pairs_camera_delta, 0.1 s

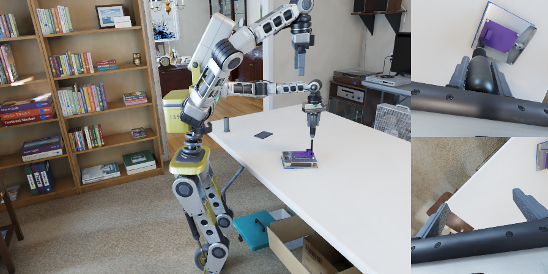R 327 -238 1106, 8 92 37, 16 -38 91, 110. L 579 -70 1704, 8 93 37, -100 9 -2, 36. Base. Camera 1580, -8 -93 -37

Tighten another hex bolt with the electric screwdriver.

R: position x=+1 y=+0 z=+0 | L: position x=-1 y=-7 z=-4 rotation rx=+0.0 ry=+0.0 rz=-0.1 grip=-16 | base forward=+0 left=+0 turn_left=+0.0
